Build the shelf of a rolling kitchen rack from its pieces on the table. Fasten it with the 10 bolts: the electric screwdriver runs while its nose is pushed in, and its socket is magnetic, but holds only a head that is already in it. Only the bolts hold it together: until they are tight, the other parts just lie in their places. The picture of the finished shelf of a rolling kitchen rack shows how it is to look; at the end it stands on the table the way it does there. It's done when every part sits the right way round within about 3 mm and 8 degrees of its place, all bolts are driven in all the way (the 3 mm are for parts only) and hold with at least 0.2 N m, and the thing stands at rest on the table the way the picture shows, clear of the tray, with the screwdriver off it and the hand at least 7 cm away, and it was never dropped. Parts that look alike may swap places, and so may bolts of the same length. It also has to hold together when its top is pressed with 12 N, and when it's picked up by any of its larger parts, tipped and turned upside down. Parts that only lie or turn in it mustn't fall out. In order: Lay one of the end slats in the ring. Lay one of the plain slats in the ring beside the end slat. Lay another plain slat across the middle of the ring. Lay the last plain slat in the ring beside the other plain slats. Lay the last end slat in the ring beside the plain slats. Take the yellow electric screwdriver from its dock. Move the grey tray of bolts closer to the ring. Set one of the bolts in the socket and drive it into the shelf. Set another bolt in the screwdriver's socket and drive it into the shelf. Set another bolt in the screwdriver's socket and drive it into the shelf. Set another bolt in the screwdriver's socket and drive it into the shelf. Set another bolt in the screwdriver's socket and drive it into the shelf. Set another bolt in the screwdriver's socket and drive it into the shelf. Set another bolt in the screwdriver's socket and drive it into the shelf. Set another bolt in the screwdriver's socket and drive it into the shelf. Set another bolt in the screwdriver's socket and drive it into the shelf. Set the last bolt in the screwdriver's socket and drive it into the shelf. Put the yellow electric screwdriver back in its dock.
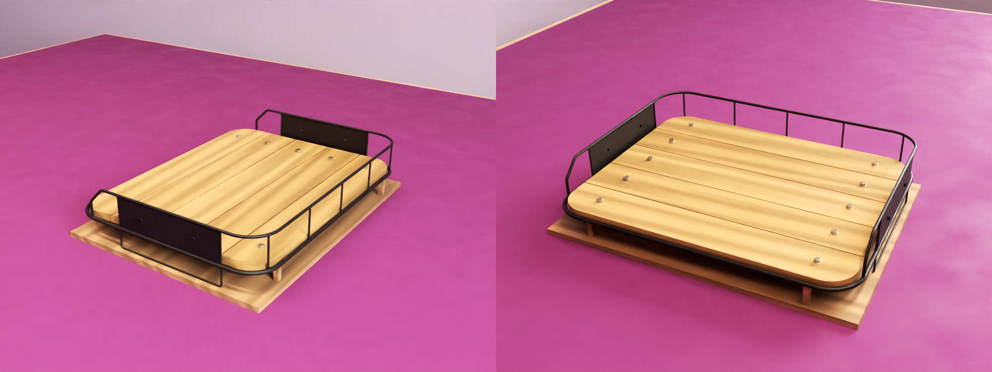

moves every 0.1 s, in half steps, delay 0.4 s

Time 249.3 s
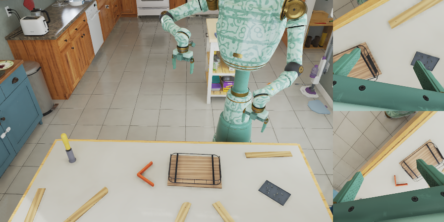C537 R521702606502600501583499445110e496645676 L618759535500600508577505437110e674687574

L706444410493442491500e577424472
L688436426489444491500e568432483
L665434442489452493500
L633440457488462495500e543450494
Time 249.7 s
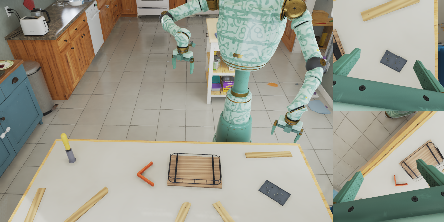C537 R521702606502600501583499445110e496645676 L656758511500599511591505458110e693672559

R500500502 L595454473490472495500
L556472485494484497500
L521488494496494498500
L502498498
